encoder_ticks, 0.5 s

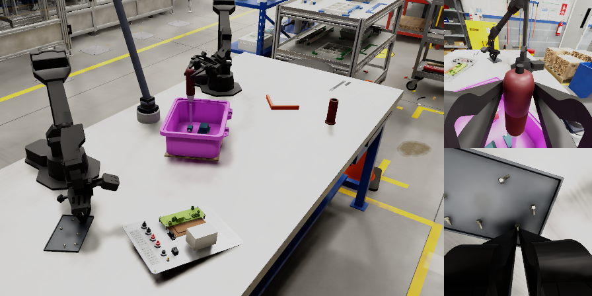R joints -31 2 131 1 46 -82, 312 -617 15, 2 0 -100, -77 64 -1, 2. L joints 53 -3 119 94 46 68, 208 26 244, -20 -95 -26, -98 20 0, 35. Camera 1162 -1195 852, -47 72 -52, 83 56 3
1699,2075,3541,2057,2569,1119,2,2654,2017,3403,3121,2576,2818,35

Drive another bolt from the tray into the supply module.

1699,2075,3540,2057,2569,1119,0,2654,2021,3417,3150,2575,2778,25
